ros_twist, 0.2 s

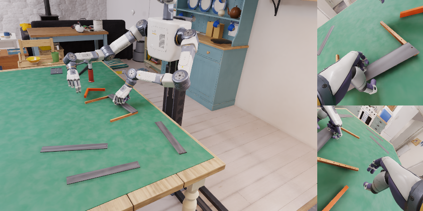R 657 -217 81, 2 17 -99, 40 90 16, 36, tips 15 21 124, 24 73 125, 7 72 126, -10 40 66, -21 39 60. L 471 13 16, -19 -13 -97, -98 12 17, 36, tips 15 -11 112, 15 -82 113, 6 -43 74, -10 -40 66, -21 -39 59. Base. Camera 1328 1113 733, -66 -59 -46, -69 72 6

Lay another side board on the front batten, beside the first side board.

right_twist: {linear: {x: 0.000, y: 0.000, z: 0.000}, angular: {x: 0.00, y: 0.00, z: 0.00}}
right_gripper: {position: 0.036}
right_thumb: {thumb_x: 0.000, thumb_y: 0.000, thumb_z: 0.000}
right_index: {index_x: 0.000, index_y: 0.000, index_z: 0.000}
right_middle: {middle_x: 0.000, middle_y: 0.000, middle_z: 0.000}
right_ring: {ring_x: 0.000, ring_y: 0.000, ring_z: 0.000}
right_little: {little_x: 0.000, little_y: 0.000, little_z: 0.000}
left_twist: {linear: {x: -0.001, y: 0.000, z: 0.031}, angular: {x: 0.00, y: 0.00, z: 0.00}}
left_gripper: {position: 0.036}
left_thumb: {thumb_x: 0.000, thumb_y: 0.000, thumb_z: 0.000}
left_index: {index_x: 0.000, index_y: 0.000, index_z: 0.000}
left_middle: {middle_x: 0.000, middle_y: 0.000, middle_z: 0.000}
left_ring: {ring_x: 0.000, ring_y: 0.000, ring_z: 0.000}
left_little: {little_x: 0.000, little_y: 0.000, little_z: 0.000}
cmd_vel: {linear: {x: 0.000, y: 0.000}, angular: {z: 0.00}}
